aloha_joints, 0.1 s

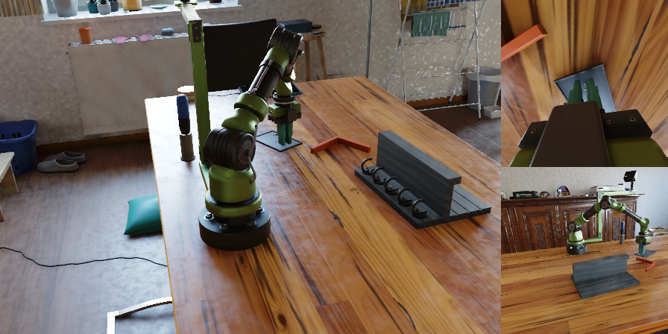R joints -43 52 29 79 -45 66 133, 253 448 781, 0 0 -100, -96 -27 0, 13. Camera -171 -1057 1447, 18 88 -44, 97 -22 -4
[-0.743, 0.902, 0.510, 1.374, -0.784, 1.155, 2.329, 0.14]

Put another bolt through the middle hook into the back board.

[-0.746, 0.912, 0.507, 1.369, -0.785, 1.147, 2.333, 0.14]
